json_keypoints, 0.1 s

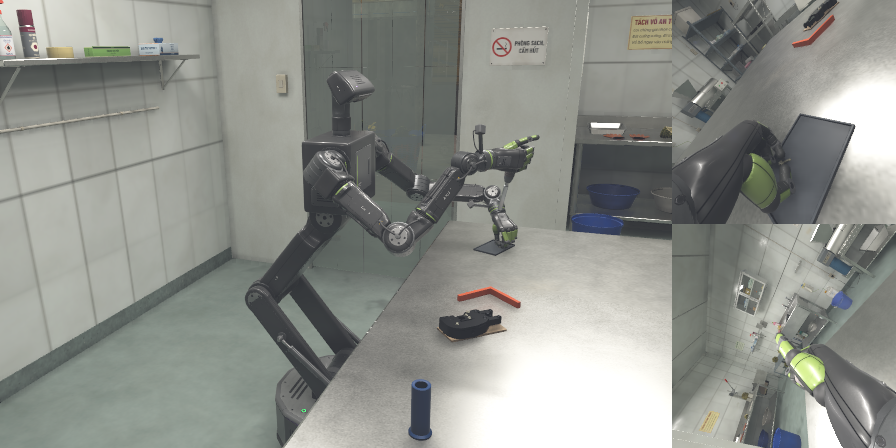R 599 27 456, 20 96 18, 97 -17 -18, 0, tips 65 95 80, 22 52 78, 5 50 78, -12 48 77, -29 50 75. L 541 356 -1, 7 -10 -99, -55 83 -12, 3, tips 18 -34 106, 18 -61 108, 7 -44 74, -10 -41 66, -21 -39 60. Base. Camera 686 -1775 749, -35 89 -30, 93 36 -2
{"right": {"points": [575.0, -88.5, 434.6, 589.2, 28.7, 458.1, 608.6, 25.4, 454.6], "thumb": [64.9, 95.1, 79.9], "index": [22.5, 51.7, 78.0], "middle": [5.2, 50.4, 77.7], "ring": [-12.0, 48.5, 76.6], "little": [-29.1, 49.7, 75.3]}, "left": {"points": [532.5, 368.1, 118.4, 534.7, 365.3, -2.1, 547.2, 346.3, 0.7], "thumb": [17.6, -34.2, 105.7], "index": [18.1, -60.5, 107.5], "middle": [6.6, -43.8, 74.2], "ring": [-10.2, -40.5, 66.5], "little": [-21.0, -39.0, 59.8]}, "base": [0.0, 0.0, 0.000]}

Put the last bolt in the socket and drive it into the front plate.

{"right": {"points": [575.3, -88.5, 435.0, 589.6, 28.8, 457.9, 609.0, 25.5, 454.3], "thumb": [63.8, 96.2, 80.1], "index": [22.0, 52.0, 77.4], "middle": [5.2, 50.7, 77.3], "ring": [-11.6, 48.8, 75.9], "little": [-29.1, 49.5, 74.7]}, "left": {"points": [532.0, 367.6, 113.7, 534.6, 363.7, -6.6, 545.7, 346.7, -4.1], "thumb": [18.1, -36.8, 104.7], "index": [18.6, -57.5, 106.0], "middle": [6.6, -43.8, 72.2], "ring": [-10.2, -40.5, 64.5], "little": [-21.0, -39.0, 58.3]}, "base": [0.1, -0.2, 0.000]}
